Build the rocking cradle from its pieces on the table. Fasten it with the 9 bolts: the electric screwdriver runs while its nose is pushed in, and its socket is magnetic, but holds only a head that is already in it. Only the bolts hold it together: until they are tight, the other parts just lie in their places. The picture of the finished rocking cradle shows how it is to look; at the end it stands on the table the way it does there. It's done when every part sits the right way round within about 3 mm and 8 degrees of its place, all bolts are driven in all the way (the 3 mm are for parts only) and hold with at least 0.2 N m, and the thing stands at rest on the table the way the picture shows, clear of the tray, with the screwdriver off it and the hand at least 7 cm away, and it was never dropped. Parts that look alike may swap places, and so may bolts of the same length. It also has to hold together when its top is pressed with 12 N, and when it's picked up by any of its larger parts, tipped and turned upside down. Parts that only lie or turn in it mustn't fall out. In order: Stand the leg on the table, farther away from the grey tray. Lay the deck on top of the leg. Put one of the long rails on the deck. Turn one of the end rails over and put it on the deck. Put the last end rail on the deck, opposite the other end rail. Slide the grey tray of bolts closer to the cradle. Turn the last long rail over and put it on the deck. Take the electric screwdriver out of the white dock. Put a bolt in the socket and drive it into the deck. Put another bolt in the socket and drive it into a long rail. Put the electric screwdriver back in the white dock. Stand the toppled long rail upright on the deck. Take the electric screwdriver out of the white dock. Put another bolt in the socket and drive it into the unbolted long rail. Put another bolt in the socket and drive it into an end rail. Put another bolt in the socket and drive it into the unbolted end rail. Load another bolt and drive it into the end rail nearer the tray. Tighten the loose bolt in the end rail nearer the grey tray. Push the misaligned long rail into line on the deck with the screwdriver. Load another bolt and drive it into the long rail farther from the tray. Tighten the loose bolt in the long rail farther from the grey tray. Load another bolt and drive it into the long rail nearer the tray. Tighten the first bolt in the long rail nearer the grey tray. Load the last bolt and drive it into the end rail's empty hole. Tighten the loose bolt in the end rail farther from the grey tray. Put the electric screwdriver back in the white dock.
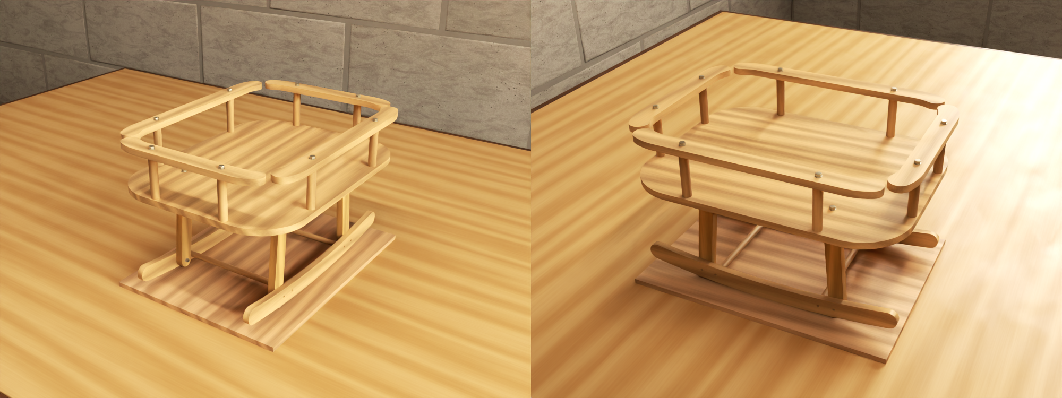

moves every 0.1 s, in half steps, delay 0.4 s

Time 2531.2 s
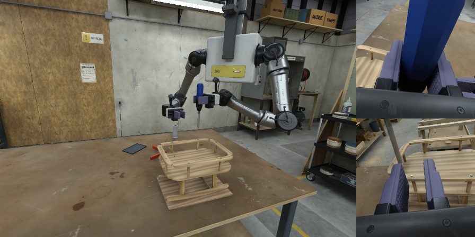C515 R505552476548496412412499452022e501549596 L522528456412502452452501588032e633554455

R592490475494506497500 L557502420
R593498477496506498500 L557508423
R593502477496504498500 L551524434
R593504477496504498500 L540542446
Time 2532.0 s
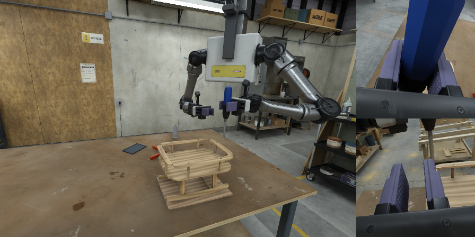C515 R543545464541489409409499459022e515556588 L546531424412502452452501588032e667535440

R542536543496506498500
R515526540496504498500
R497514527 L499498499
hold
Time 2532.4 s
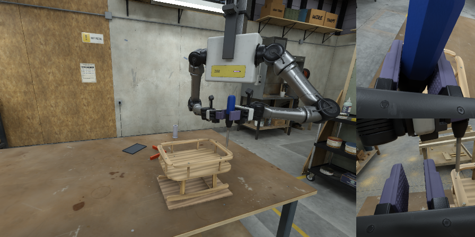C515 R562551466536485408407499464022e533557588 L548539421413501452452501588032e670537444

hold
R501500499
hold
hold
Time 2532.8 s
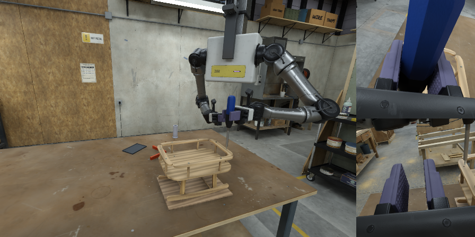C515 R565555473533483407406499466022e550552596 L548539421413502452452501587032e670537445

hold
hold
hold
hold
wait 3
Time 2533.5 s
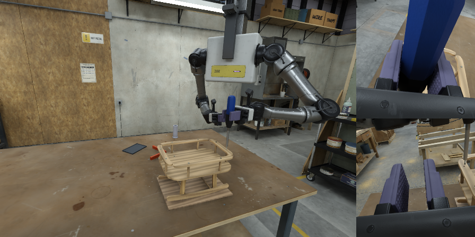C515 R565555473534483407406499466022e550552596 L548539421413502452452501587032e670537445

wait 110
L501502501
L503502503
L503502503
hold
hold
hold
hold
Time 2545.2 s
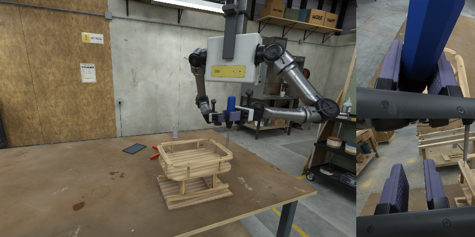C515 R565555473534483407406499466022e550552596 L549539421413502452452501587032e671537445

hold
hold
hold
hold
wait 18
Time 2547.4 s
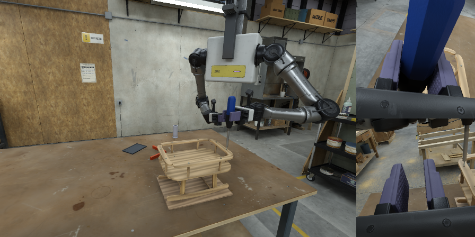C515 R565555473534483407406499466022e550552596 L549539421413502452452501587032e671537445

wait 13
L500500500
L500502500
hold
hold
L500500500
L500502500
hold
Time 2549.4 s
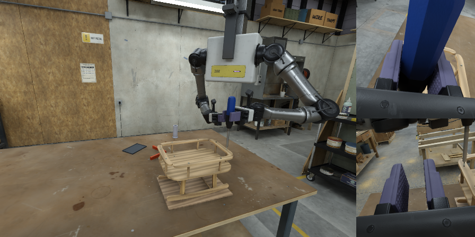C515 R565555473534483407406499466022e550552596 L549540421413502452452501587032e671537445

L501498501
L499498501
hold
L500502500
hold
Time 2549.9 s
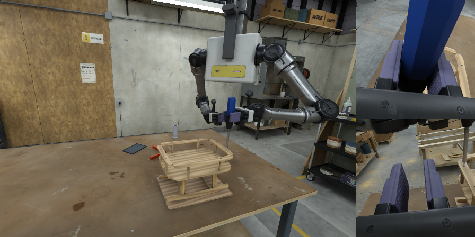C515 R565555473534483407406499466022e550552596 L549540421413502452452501587032e671537446

hold
hold
hold
hold
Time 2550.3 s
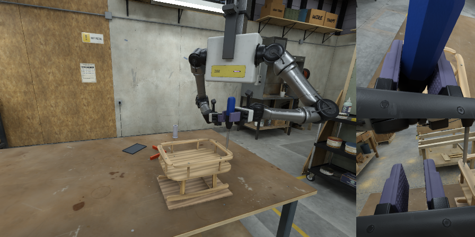C515 R565555473534483407406499466022e550552596 L549540422413501451452501587032e671537446

hold
hold
hold
hold
